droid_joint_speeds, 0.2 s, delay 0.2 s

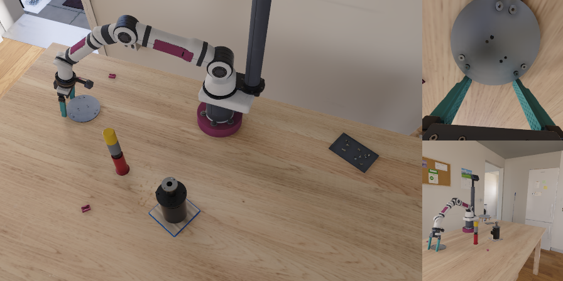R joints 75 63 64 -12 44 -8, 147 -569 19, 6 -26 -97, 98 21 0, 77. Camera 844 283 1118, -54 -20 -82, -34 94 -1

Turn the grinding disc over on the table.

[-0.03, -0.15, 0.32, -0.23, -0.16, 0.84, 0.03]
